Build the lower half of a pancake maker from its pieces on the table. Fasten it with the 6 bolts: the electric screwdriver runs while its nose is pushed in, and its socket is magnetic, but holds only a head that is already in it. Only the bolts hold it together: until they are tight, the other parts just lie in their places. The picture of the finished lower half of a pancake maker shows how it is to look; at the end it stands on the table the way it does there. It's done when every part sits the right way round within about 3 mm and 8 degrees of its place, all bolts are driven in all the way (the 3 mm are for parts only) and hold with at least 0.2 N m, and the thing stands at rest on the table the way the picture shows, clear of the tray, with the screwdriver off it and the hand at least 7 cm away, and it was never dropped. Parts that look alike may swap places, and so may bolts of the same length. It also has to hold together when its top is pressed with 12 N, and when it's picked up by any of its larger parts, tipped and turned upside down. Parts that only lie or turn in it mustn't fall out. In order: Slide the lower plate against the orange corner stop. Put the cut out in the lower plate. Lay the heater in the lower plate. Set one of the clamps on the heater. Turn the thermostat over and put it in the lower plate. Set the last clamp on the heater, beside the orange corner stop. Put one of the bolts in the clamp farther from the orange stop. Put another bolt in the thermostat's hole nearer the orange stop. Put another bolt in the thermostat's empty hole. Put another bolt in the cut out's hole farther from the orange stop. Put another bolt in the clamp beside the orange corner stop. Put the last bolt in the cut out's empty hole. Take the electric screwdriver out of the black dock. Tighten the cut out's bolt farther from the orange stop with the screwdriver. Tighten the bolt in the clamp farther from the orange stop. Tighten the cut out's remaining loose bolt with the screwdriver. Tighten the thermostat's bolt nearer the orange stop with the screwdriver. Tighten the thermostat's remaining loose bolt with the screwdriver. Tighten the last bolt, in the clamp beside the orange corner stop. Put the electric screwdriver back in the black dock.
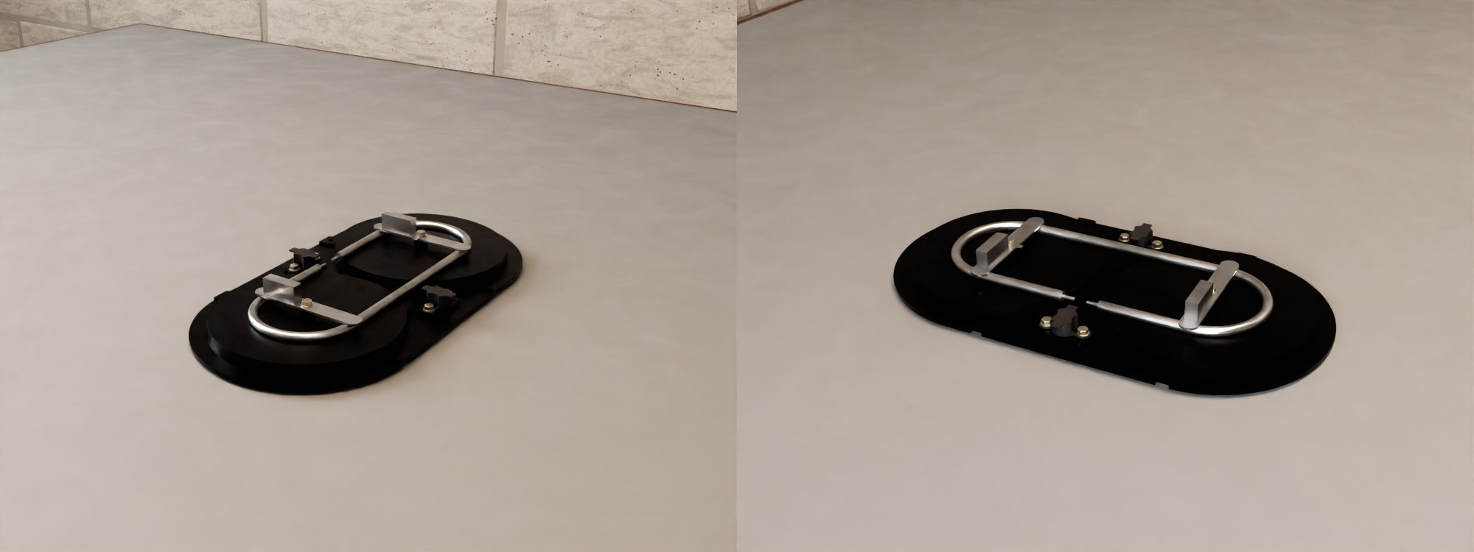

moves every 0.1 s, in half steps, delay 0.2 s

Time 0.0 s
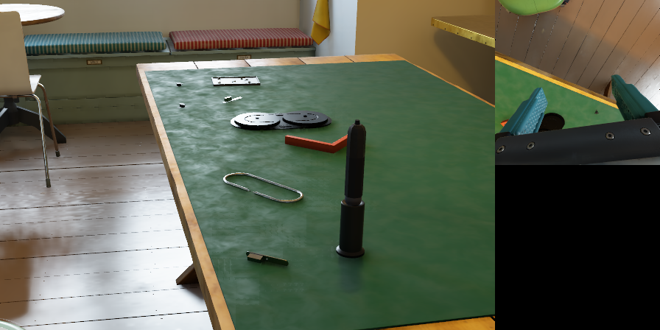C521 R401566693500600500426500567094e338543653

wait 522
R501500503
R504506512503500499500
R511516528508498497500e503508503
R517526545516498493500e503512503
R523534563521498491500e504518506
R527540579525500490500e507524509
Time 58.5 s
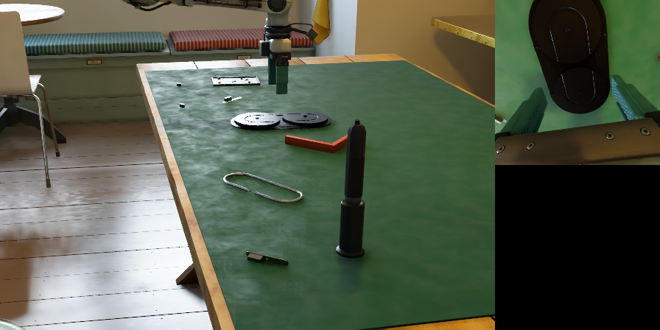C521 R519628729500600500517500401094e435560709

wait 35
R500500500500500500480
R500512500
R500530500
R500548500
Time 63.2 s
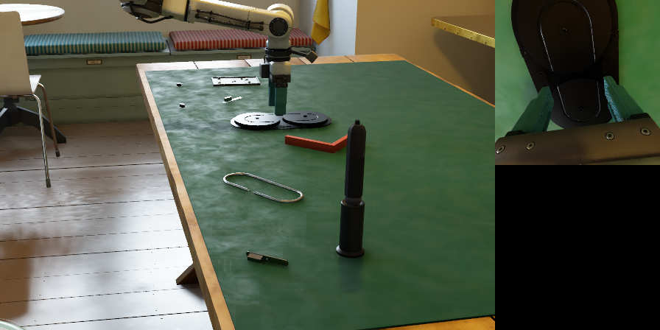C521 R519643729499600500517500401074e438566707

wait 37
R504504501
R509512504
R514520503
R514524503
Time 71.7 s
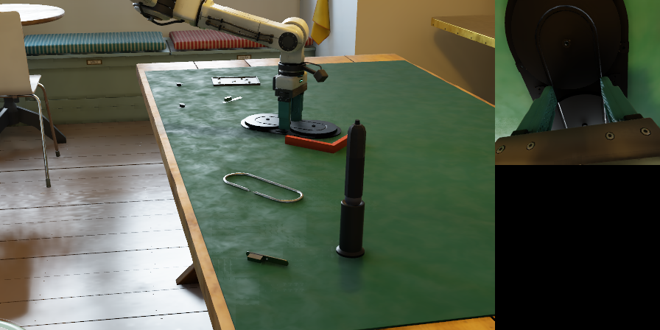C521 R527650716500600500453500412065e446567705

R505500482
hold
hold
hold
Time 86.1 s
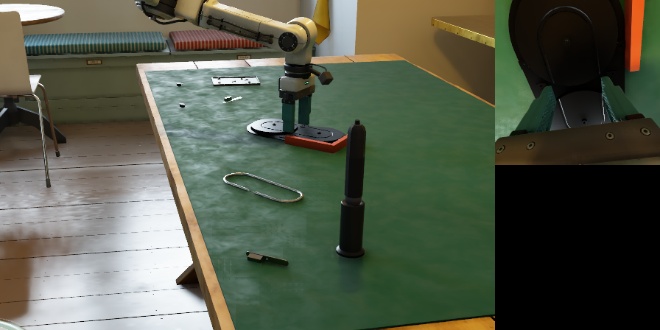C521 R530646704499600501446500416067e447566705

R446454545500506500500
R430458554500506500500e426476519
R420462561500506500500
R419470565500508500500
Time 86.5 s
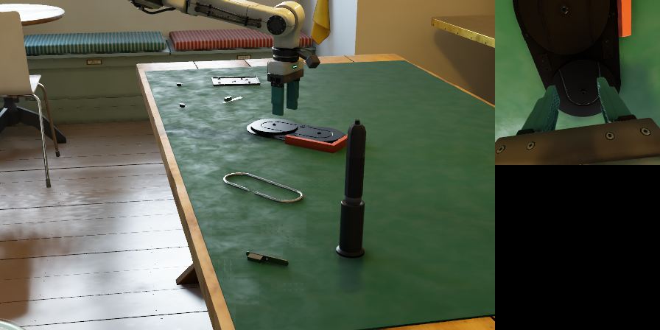C521 R521637711500600501443501418052e439561709

R418480567499508502500
R416490566499508502500
R416494566500508500500
R416496566500508500500e433492495
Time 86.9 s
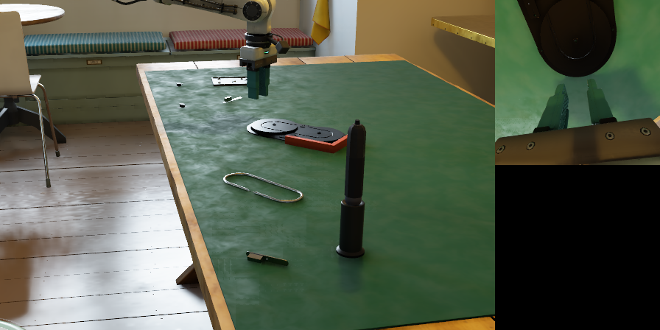C521 R502632726499600501438500421030e419555711

R416496568500508500500
R412500571500508500500
R410504572500508500500
R411510568500508500500
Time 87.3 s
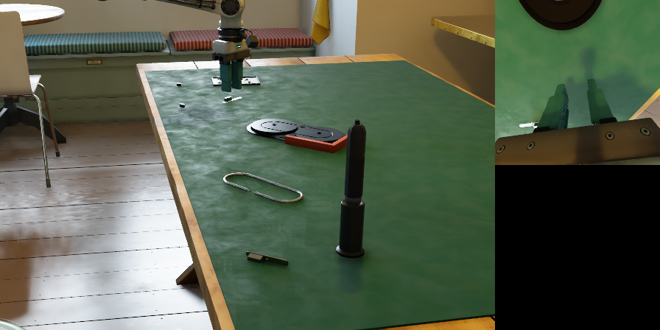C521 R486631739500600501434500425030e409553710

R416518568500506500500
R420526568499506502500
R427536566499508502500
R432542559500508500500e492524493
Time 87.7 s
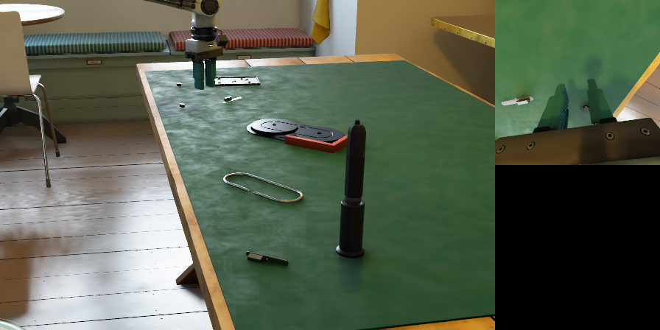C521 R468634753500600500431500428030e399552708

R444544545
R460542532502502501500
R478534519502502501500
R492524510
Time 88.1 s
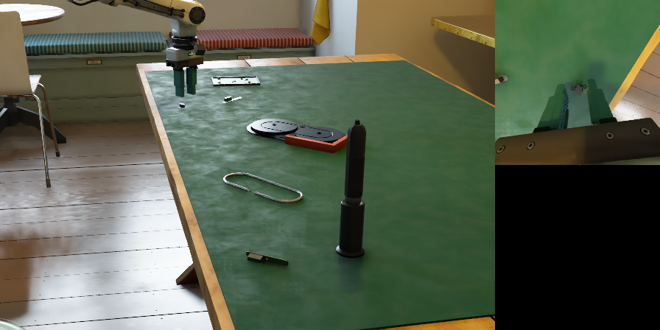C521 R455643764500600500428500431030e397556707

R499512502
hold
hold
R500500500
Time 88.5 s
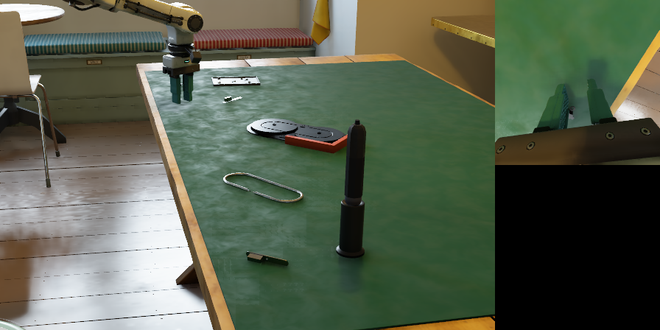C521 R453648766500600500427500432030e398558706

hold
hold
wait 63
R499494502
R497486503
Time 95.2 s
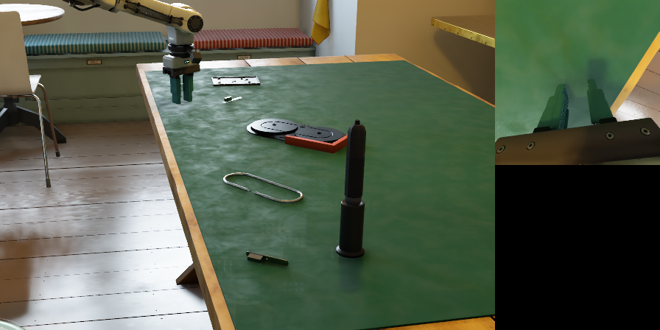C521 R453648766500600500427500432030e398559706

R490476509
R482466519
R480462524
R481468522
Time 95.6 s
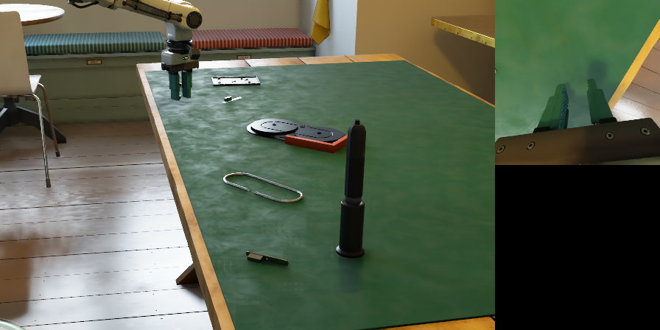C521 R451644767500600500427500432030e397557707

R486480514
hold
hold
hold
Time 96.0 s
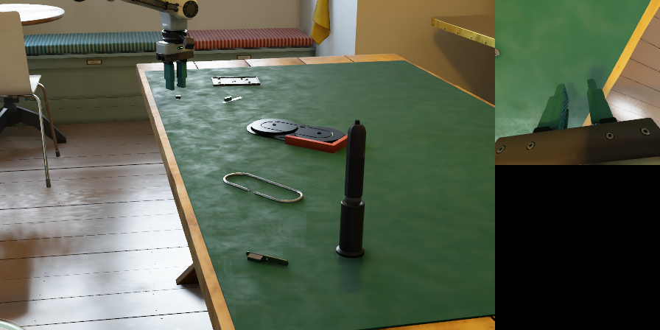C521 R448639771500600500427500432030e396553707

hold
hold
hold
R500498500
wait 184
R500498500
R500478500
R500458500
R500464500
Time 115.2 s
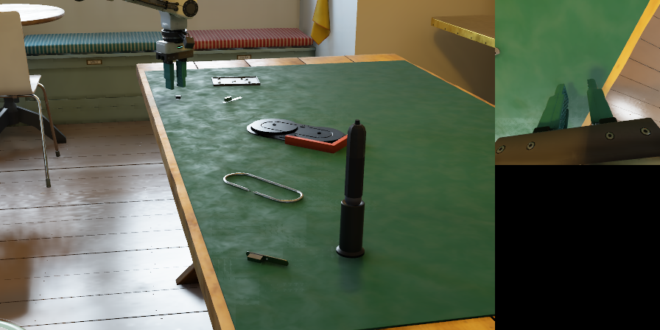C521 R448638771500600500427500432030e396553707

hold
R500498500
hold
hold
B500503497
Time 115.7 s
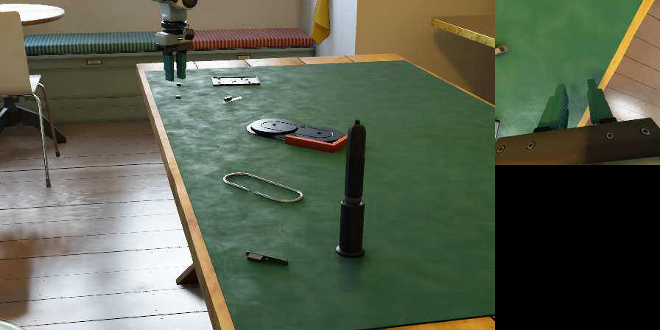C521 R448633771500600500427500432030e395550708

B501510487
B503519475
B505528464
B507536453
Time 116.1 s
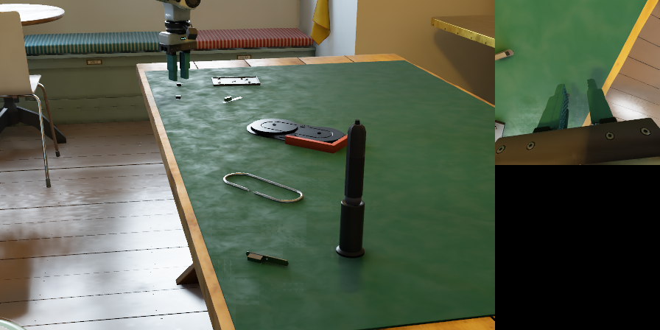C521 R452633771500600500425500434030e396550709

B508544444
B509550436
B511554430
B511556427
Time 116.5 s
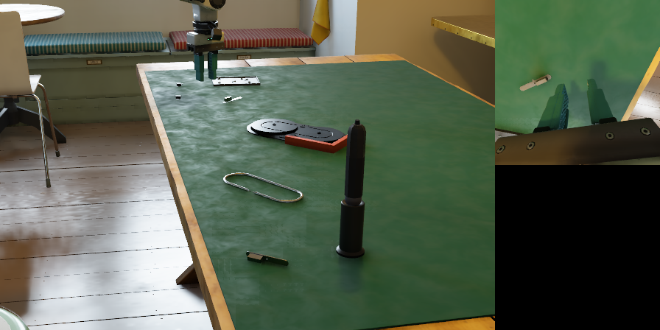C521 R476633770500600500415500448030e412550718

B511556427
B511556428
B511553431
B509548437
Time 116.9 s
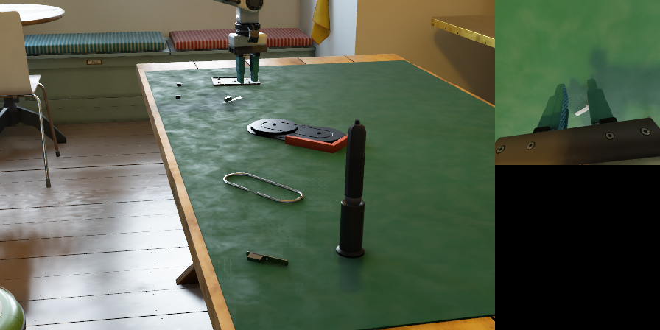C521 R506633762500600500405500468030e431550726

B507542446
B506535455
B505527466
B503517479
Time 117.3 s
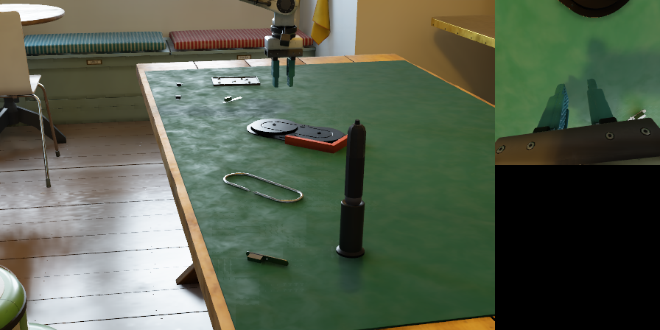C521 R527633752500600500401500484030e447550729

B501507491
hold
hold
hold
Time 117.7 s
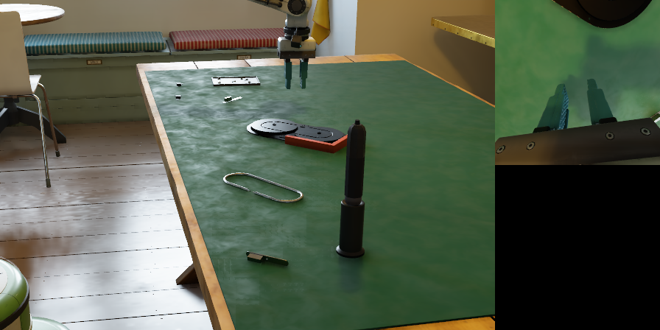C521 R531633749500600501401500488030e451550729

hold
hold
hold
hold
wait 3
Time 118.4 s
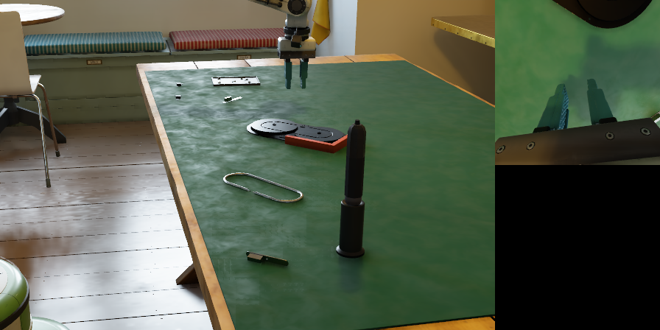C521 R531633749500600501401500488030e451550729

hold
R495500502500498500500
R484498509500492500500
R466498515500484500500
R447498525500476500500
R429496533500468500500
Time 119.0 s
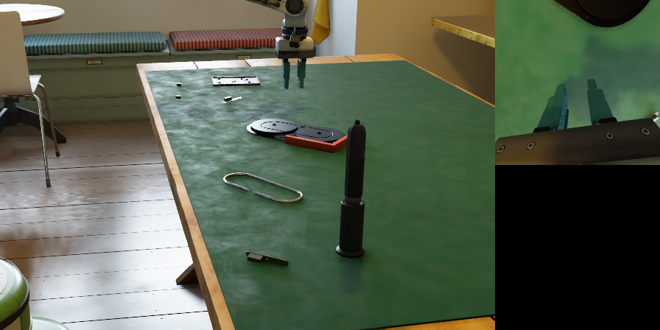C521 R528633750500600501402500482030e448549730

R411494541500460500500
R401492545500454500500
R398494548500454500500
R401498550500454500500
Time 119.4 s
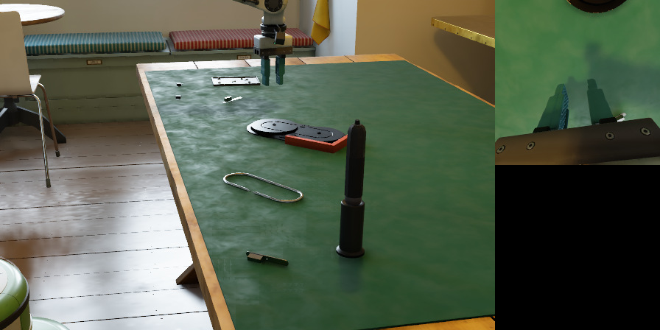C521 R511632758500600501410500456030e432548733

R403502550498454499500
R404502548498454499500
R402500548499454502500e429504494
R402500548499454502500
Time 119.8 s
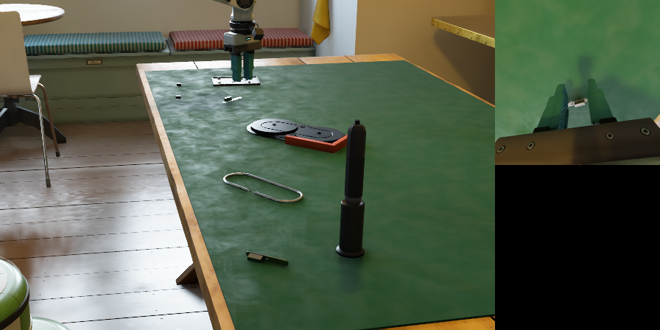C521 R490632768500600500429500429030e415548733

R404502548500454500500
R404508548500454500500
R405520547500456500500
R410530544500458500500
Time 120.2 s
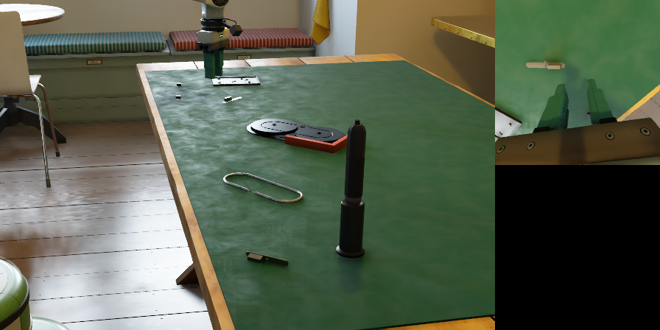C521 R470632778500600500457500410030e402548731

R416540540500460500500
R430544531500466500500
R446544522500476500500
R466536517502484501500
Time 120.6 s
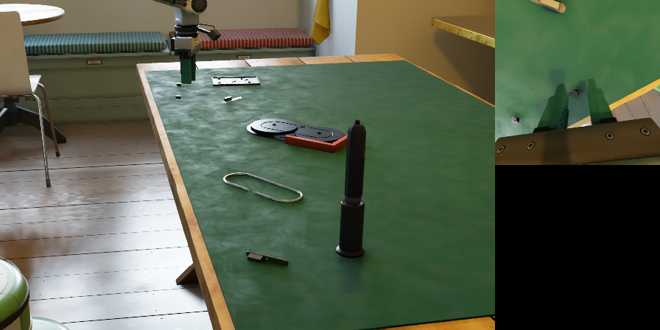C521 R454639785500600499481500402030e397551729

R482528508
R494518504
R499508502500500500500
hold
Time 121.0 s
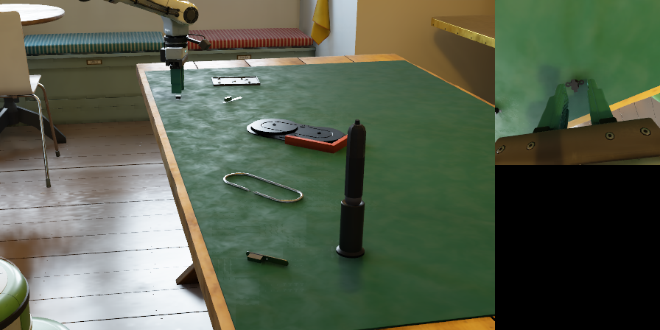C521 R448646788500600500491500400030e395556727

hold
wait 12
R500502500500500500492
R502508501
R501514503
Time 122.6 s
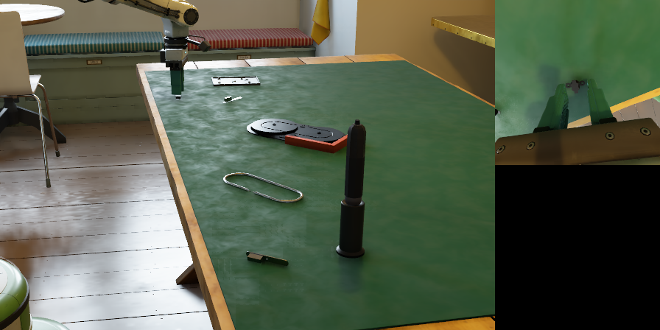C521 R448647788500600500491500400030e396557727

R501516503
R501514503
hold
hold
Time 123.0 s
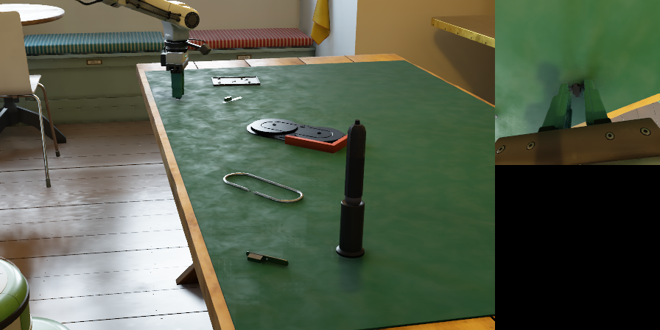C521 R448650789500600500491500400022e398558727

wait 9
R500500500500500500478
hold
hold
hold
hold
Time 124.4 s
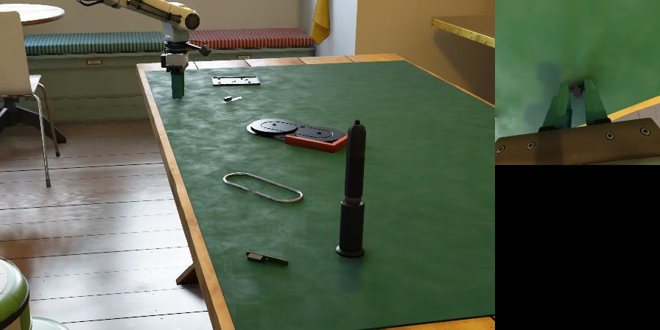C521 R448650789500600500491500400018e398559727

hold
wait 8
R500498500
R500492500
R501484498
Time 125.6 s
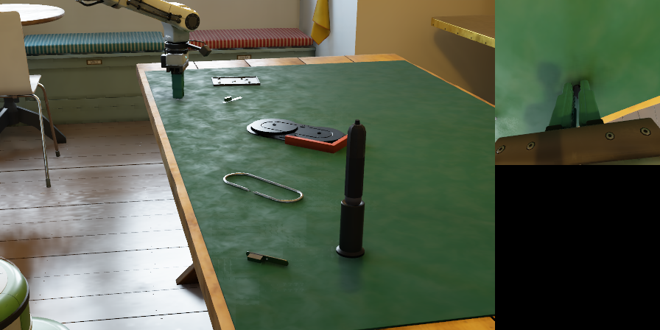C521 R448650789500600500491500400011e398559727

R504474495500498500500
R513466488500496500500
R527456476500490500500e489482500
R542452463500484500500
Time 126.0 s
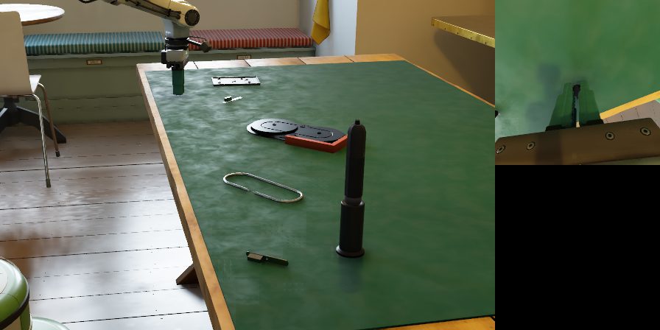C521 R449646788500600500492500400011e396556728

R556450449500480500500
R566456440500476500500
R573458434500474500500
R577464434498472499500
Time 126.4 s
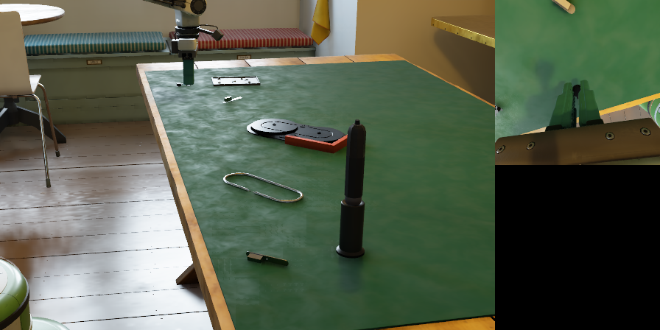C521 R460636778500600501506501400011e395551728

R578472432498472499500
R580484432498472499500
R584492434500470500500e546516507
R586498433500470500500
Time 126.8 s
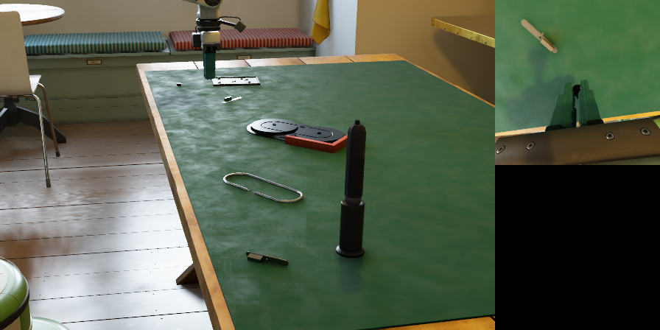C521 R474630766500600500524500403011e398550729

R587500431500470500500
R585500430500470500500
R583500429500470500500
R583502429498472499500
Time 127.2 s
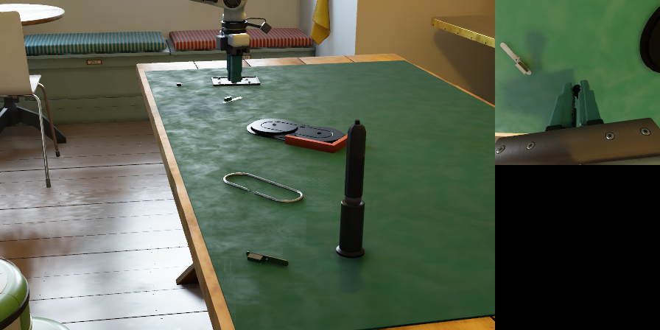C521 R494630751500600500546500411011e413554731

R585502430500472500500
R585506430500470500500
R583512429500470500500
R579522430500472500500
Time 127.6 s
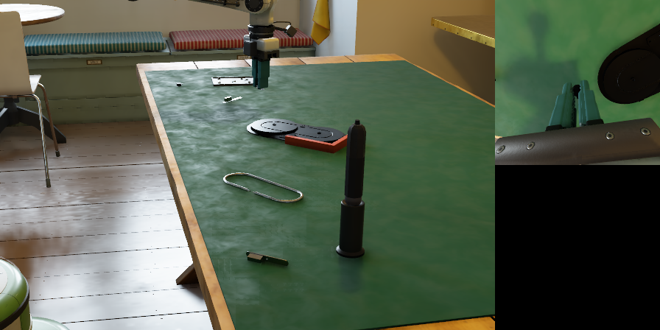C521 R512630736500600500564500423011e428557731

R576530433501472498500
R571536438501474498500
R563534443500476500500
R552528454500482500500
